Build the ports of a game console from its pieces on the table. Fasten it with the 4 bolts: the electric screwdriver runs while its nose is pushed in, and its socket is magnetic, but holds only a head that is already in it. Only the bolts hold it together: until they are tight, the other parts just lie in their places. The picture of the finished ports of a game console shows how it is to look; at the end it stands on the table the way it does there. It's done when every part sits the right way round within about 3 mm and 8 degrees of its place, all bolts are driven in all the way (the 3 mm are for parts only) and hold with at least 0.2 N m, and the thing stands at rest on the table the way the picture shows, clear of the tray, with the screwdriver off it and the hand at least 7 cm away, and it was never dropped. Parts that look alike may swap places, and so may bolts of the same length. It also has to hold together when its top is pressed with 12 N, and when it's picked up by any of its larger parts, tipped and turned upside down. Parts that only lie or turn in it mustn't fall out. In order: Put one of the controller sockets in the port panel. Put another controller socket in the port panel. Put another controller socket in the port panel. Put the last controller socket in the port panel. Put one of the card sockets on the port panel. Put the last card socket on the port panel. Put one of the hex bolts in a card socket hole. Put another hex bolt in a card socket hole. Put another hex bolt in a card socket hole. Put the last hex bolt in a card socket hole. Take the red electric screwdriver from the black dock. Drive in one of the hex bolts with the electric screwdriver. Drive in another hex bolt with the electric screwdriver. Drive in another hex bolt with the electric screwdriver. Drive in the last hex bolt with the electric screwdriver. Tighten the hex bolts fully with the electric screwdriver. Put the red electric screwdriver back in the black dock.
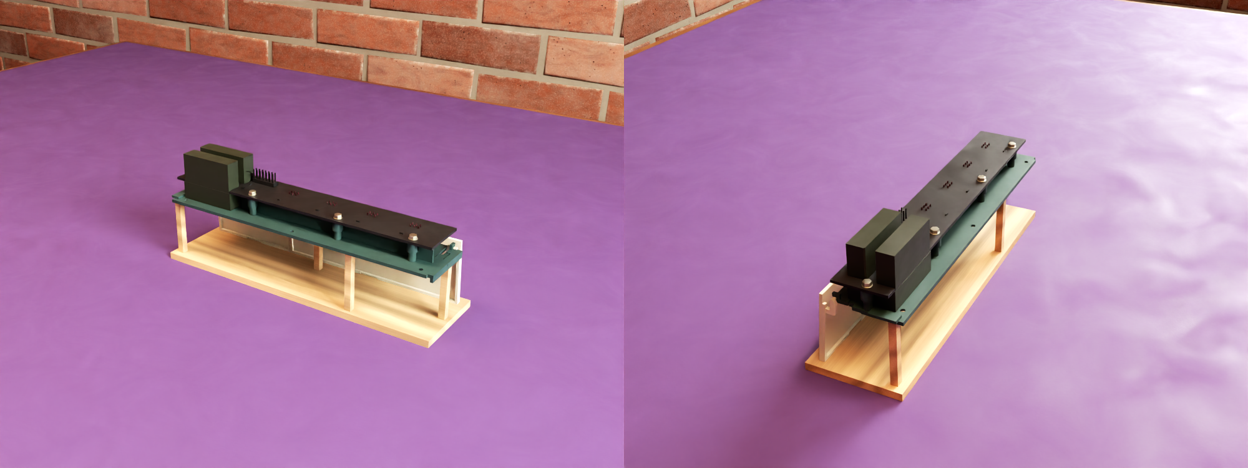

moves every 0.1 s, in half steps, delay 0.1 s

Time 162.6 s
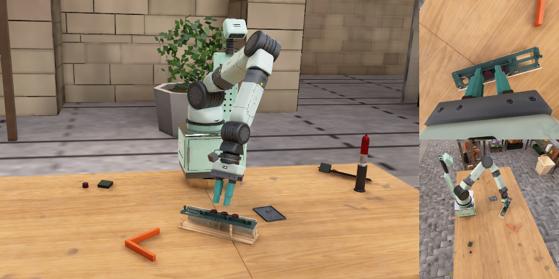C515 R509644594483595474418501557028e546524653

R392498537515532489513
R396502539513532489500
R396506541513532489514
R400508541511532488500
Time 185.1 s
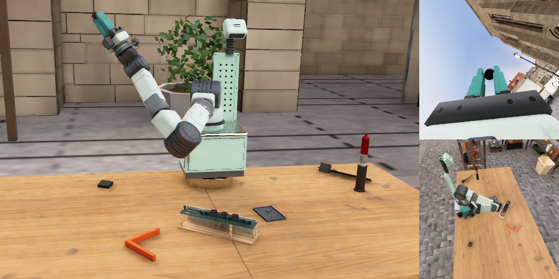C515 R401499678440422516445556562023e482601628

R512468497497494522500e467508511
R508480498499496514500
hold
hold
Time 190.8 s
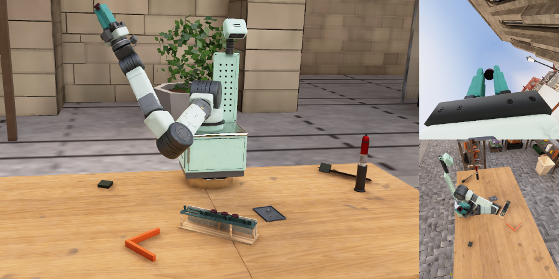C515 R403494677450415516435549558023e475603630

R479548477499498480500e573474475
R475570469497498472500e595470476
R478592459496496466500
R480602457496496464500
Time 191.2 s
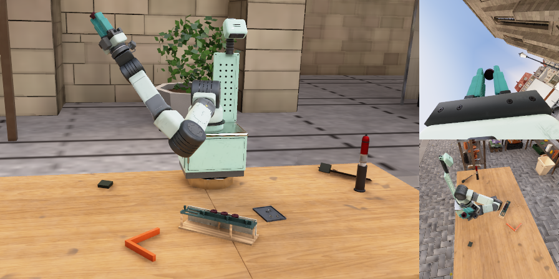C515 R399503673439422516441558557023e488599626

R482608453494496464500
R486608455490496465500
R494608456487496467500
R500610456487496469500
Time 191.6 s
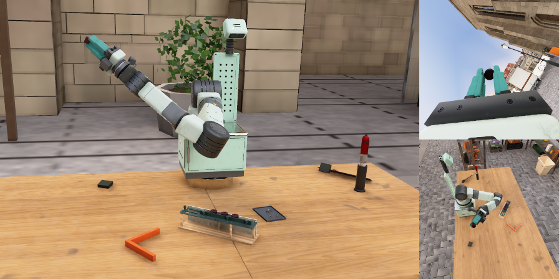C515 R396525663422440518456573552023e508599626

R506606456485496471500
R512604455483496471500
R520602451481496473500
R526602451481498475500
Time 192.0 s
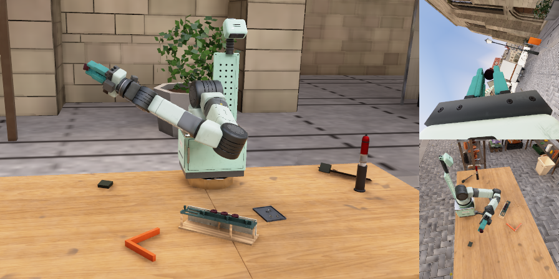C515 R397547654411459520471585543023e524601629

R528596455481500475500
R534594456481502475500
R544594456479502477500
R552594456479504479500
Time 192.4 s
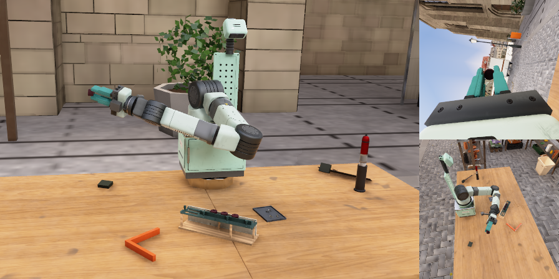C515 R403567645405478524486594531023e537603635

R556594455479506477500e553496528
R556588457481506477500e547476520
R562586455479506477500
R564584457479508479500
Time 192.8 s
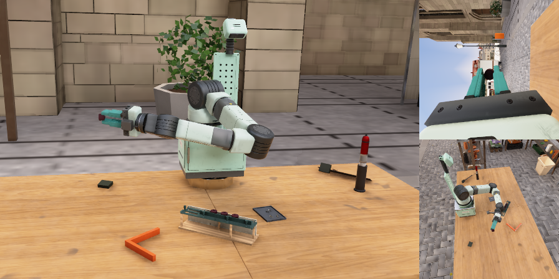C515 R414587635404497529502599517023e548603641

R566584455481510477500e531476513
R568582455483512477500
R572576453481512475500
R574570453483512475500
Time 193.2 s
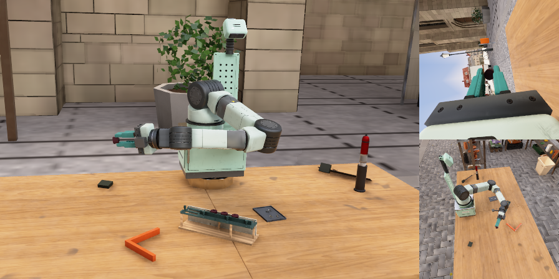C515 R428604626407516534518598502023e554599644

R580564452483512473500
R586562452483514473500
R588558456485514471500e508466498
R590556458485514469500
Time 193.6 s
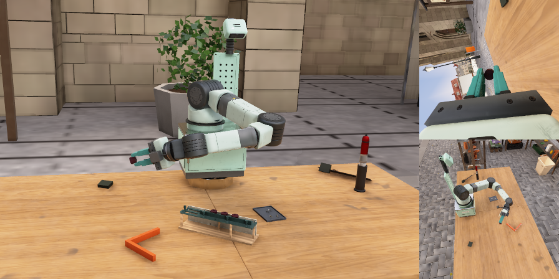C515 R445618616415536539534593488023e558592645

R592552462487514469500
R594548462487514469500
R600546463490512465500e498462494
R606544459490512463500
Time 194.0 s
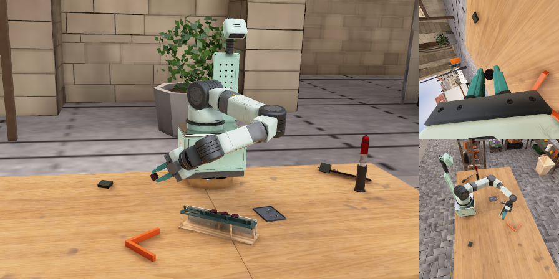C515 R466630607431559543553581474023e559583644

R606542459490512461500
R604540459492512462500e487462487
R606536461492510460500
R604532467492508460500
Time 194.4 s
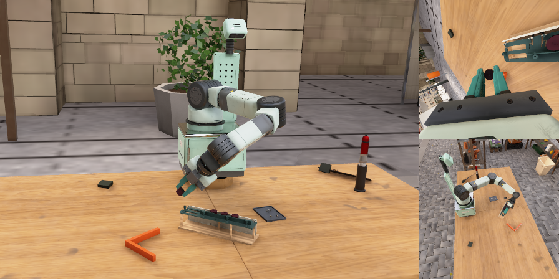C515 R486637600450575543568565466023e557577643

R604524469492506460500e488468491
R597518470494506460500
R593510472494504458500
R589506476494502458500
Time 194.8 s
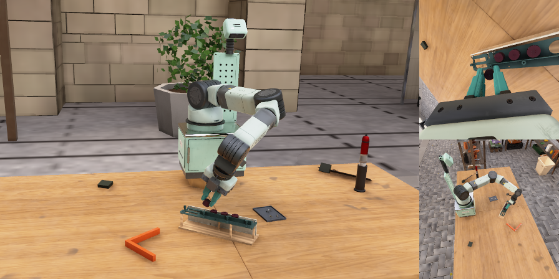C515 R507642593474587541581543460023e555570641

R587504482494500458500e488472495
R581502488496500460500
R574502491496498464500
R560500491495498472500
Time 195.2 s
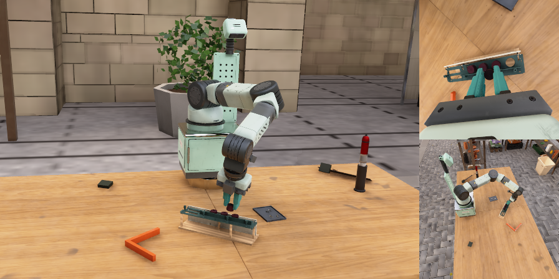C515 R527643589504592538590513458023e552563640

R544500494497498480500
R526500495499500488500
R512500497500500494500
R502500498
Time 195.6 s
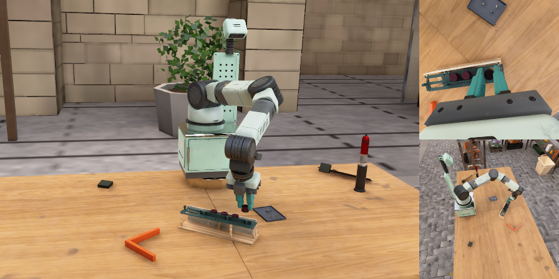C515 R535643588515592536591501459023e551561639

R498500500
hold
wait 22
R500502500
R500506500
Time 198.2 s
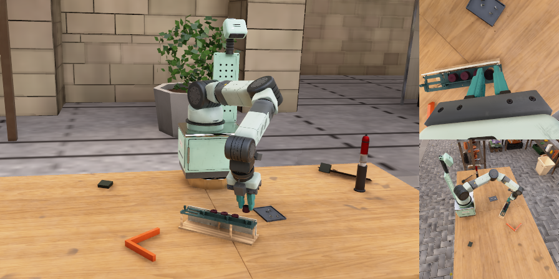C515 R535643588516592536591500459023e550561639

R502512502e504512500
R502522502
R500530502
R500530500
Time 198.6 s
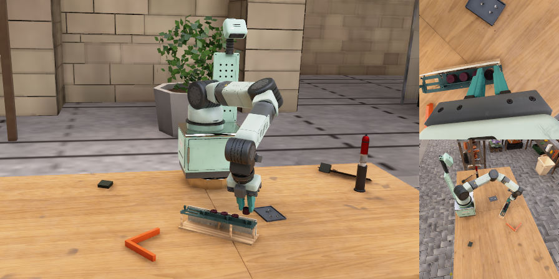C515 R535646588516592537591501459023e551563639

R500524500
R500518500
R500512500
R500508500
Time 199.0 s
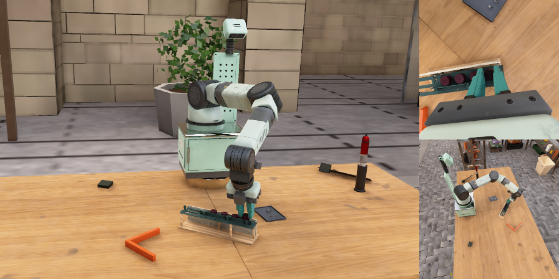C515 R535651588516592537591501459023e550566638

R500506500
R500504500
R502502498
R500502500
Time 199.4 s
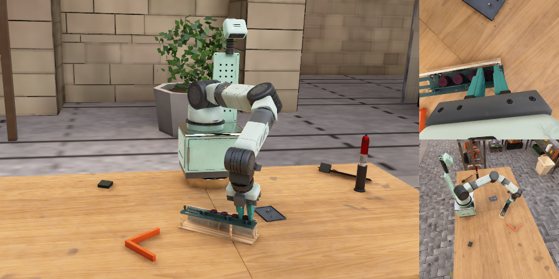C515 R535652588516592536591500459023e550567638

hold
hold
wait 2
R500498498
R500500498
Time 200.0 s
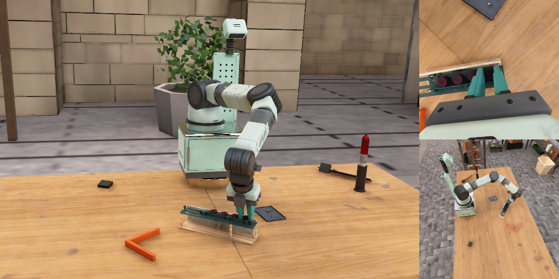C515 R535653588516592536591500459023e550567638

R500502500
R500504500
hold
R500504500
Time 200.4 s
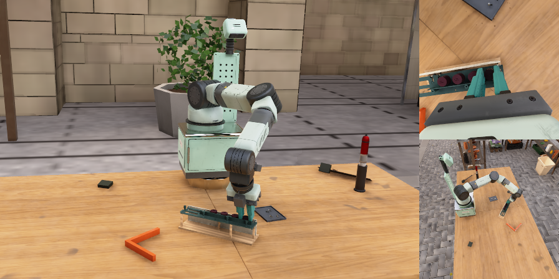C515 R536652588516592537591500459023e550567638

hold
hold
hold
hold
hold
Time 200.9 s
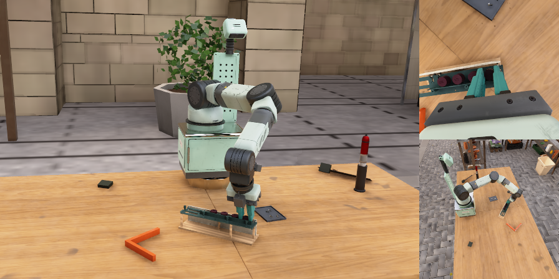C515 R536653588516592537591500459023e550567638

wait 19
R500502498
hold
hold
hold
R500500500
R500500502
R498500502
hold
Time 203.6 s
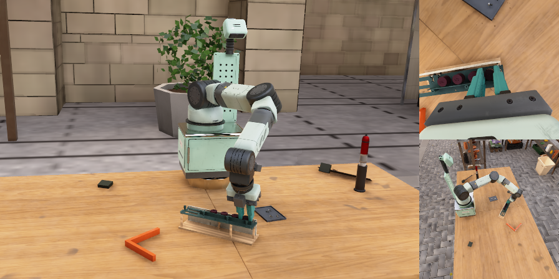C515 R535653588516592536591500459023e550567638

R498500500
R498500498
hold
hold
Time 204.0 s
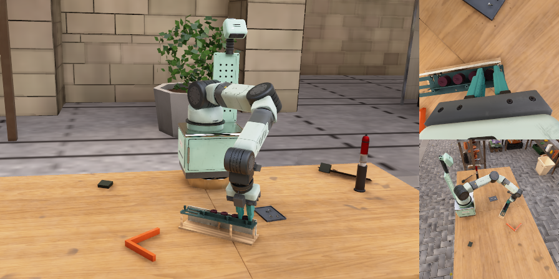C515 R535652588516592537591500459023e550567638

R502502500
hold
hold
R502504500
hold
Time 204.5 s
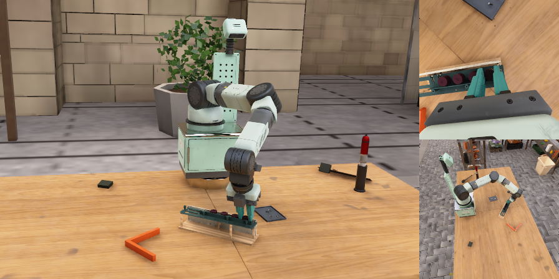C515 R535652588516592536591501459023e550567638

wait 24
R502500500
hold
R504500500
hold
R502500504e506504504
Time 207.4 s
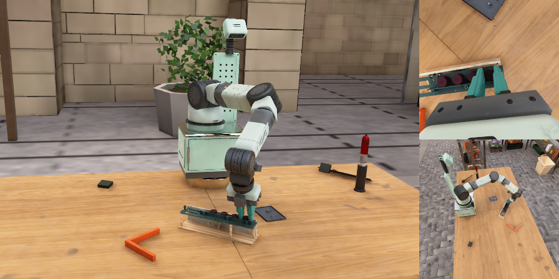C515 R536653588516592536591501459023e550567638

hold
R498502502
R496502500
R496502500
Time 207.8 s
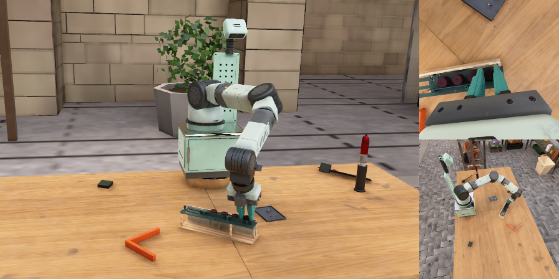C515 R536652588516592536591500459023e551567638

R498502498
R500500496
hold
R502500498
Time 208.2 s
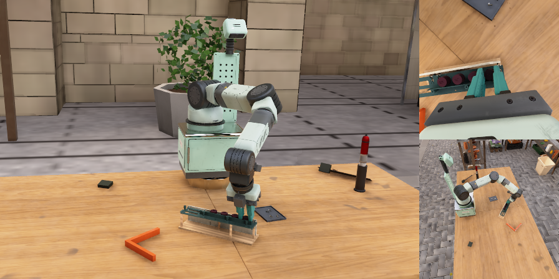C515 R536653588516592537591500459023e550568638

hold
R502502500
hold
R500504502
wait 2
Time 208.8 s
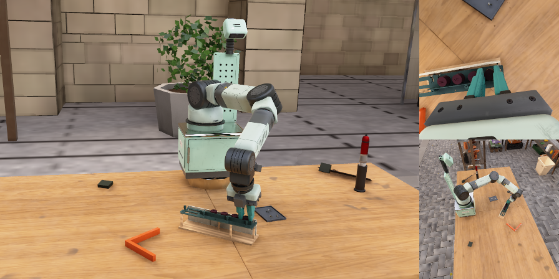C515 R536653588516592536591500459023e550568638

hold
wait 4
R500504500500500500514
R500504500500500500506
hold
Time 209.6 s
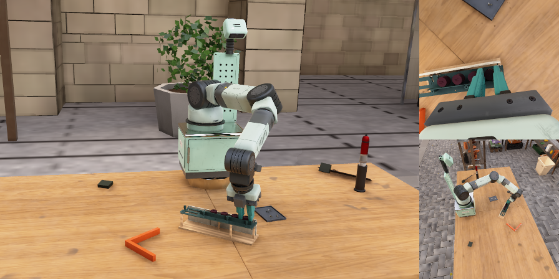C515 R536653588516592536591500459023e550568638

hold
R500498500
R498494500
R498490500
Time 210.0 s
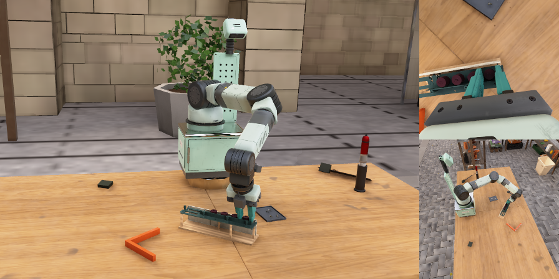C515 R536653588516592536591500459029e550568638

R498482500
R500474500
R500468500
R500468500
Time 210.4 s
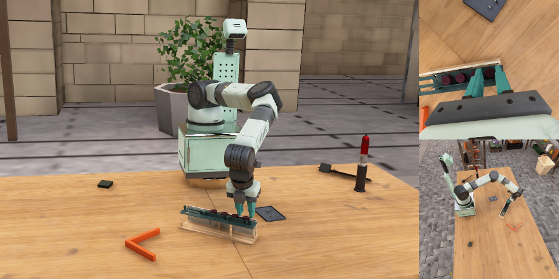C515 R535648588516592536591500459029e550564639

R500474500
R500482502
hold
R500498500
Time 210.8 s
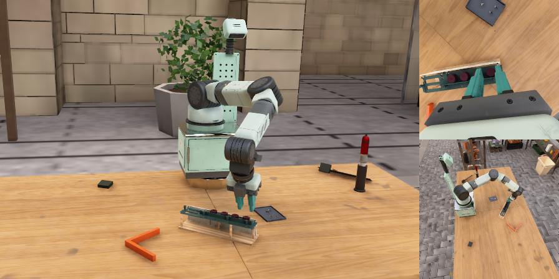C515 R535644588516592536591500459029e551562639

Re502506500
hold
R500500500
hold
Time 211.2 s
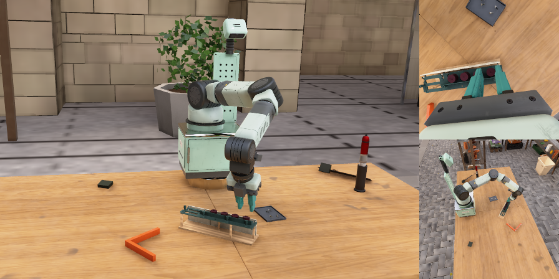C515 R535644588516592536591500459029e551562639

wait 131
R500502500
R502504500498500500500
R502510500494500502500
R502514500490500504500
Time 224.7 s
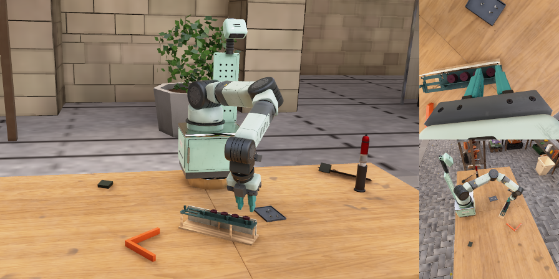C515 R535645588515592535591500459029e552562640

R502518500490502506500
R502520498490502506500
R500520498492500504500
R500518500
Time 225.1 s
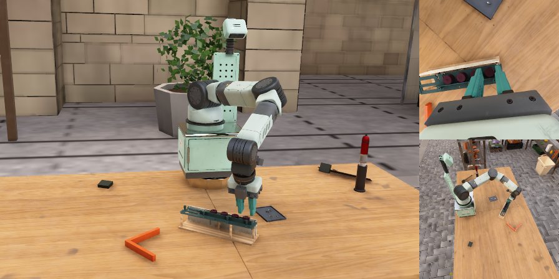C515 R536648588513595529591500459029e555562642

R502516500498500500500
R500514500
R500510500
R498508500
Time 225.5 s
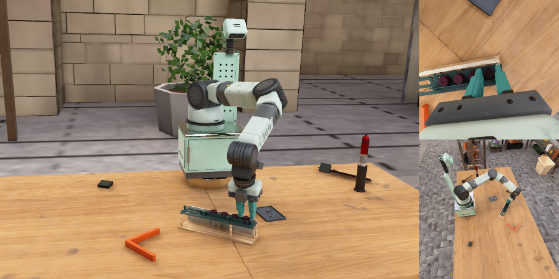C515 R536651588513595527591500459029e555564642

R500508500
Re504510502
R500504500
hold
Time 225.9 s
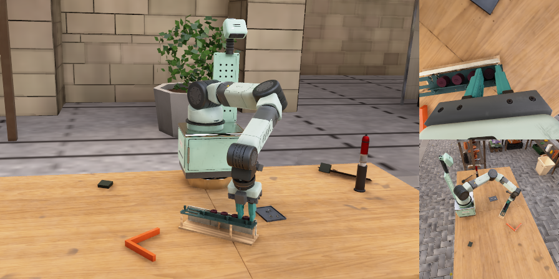C515 R536653588513595527591500459029e556566642

hold
R500498500500500500495
hold
R500500500500500500495
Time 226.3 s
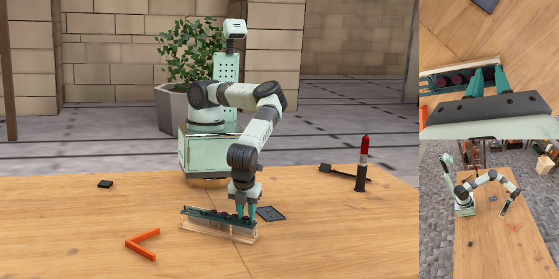C515 R536653588513595527591500459024e555565642

R500500500500500500495
hold
R500500500500500500495
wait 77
R500498500
hold
R500498498502500498500
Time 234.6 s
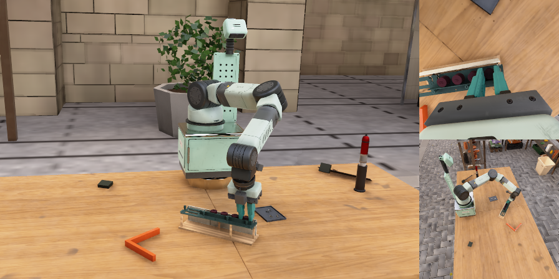C515 R536653588513595527591500459023e555565642

R500500498504500498500
R498502500506500498500
R500502502506500498500
R500502500504500498500
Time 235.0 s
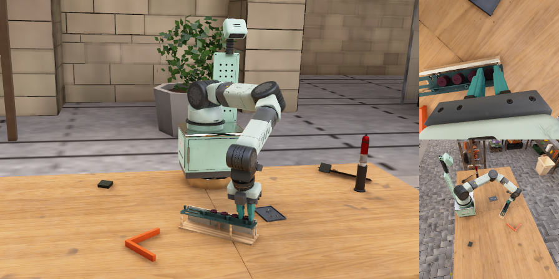C515 R535653588514594530591500459023e554566641

R500502500504500498500
R498502500504500498500
R498502500504500498500
R498502498504500498500
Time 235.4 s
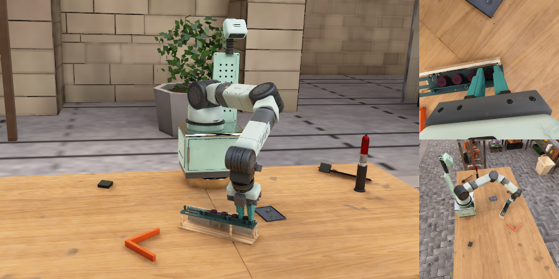C515 R535653588515593533591500459023e552567639

R498502498504500498500
R498502498504500498500
hold
R498504498
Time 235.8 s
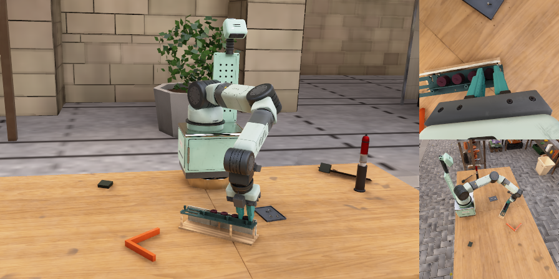C515 R535653588517592537591500459023e550568638

hold
hold
hold
hold
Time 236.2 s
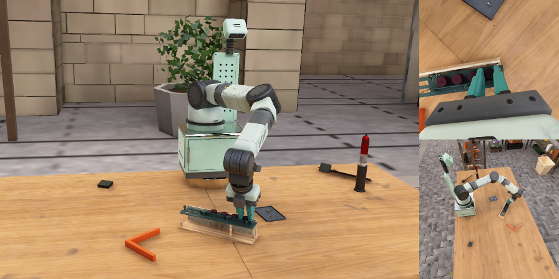C515 R535653588517592537591500459023e550568637

R500502500500500500500
R500502500
hold
hold
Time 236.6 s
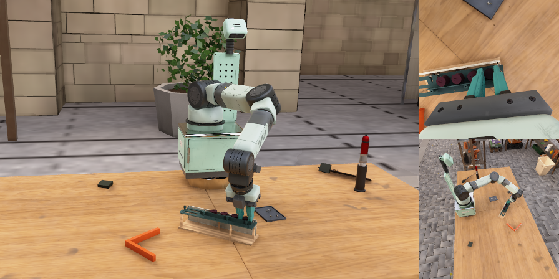C515 R535653587517592537591500459023e549568637

hold
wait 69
R500502500500500500515
R500502500500500500506
hold
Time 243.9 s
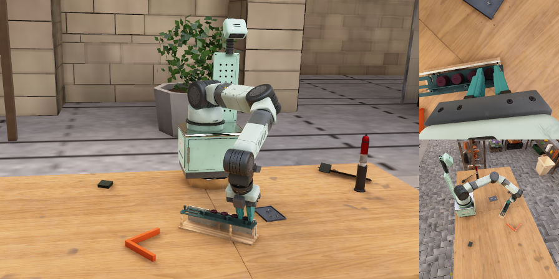C515 R535653587517592537591500459031e549568637

R498500502500500500495
hold
hold
R500498500500500500496
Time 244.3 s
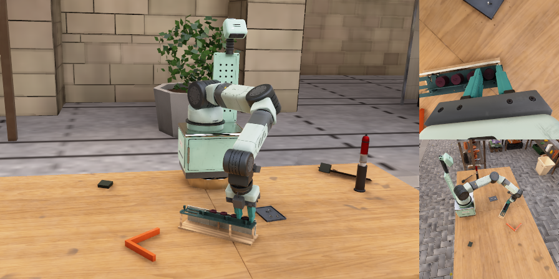C515 R535653588517592537591500459032e549568637

R500494500
R500488500
R500480500
R500472500
R500468500
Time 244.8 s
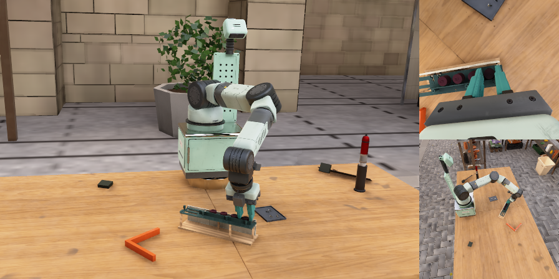C515 R535650588517592536591500459028e550565638

R502470502
R502476502
R502484502
hold
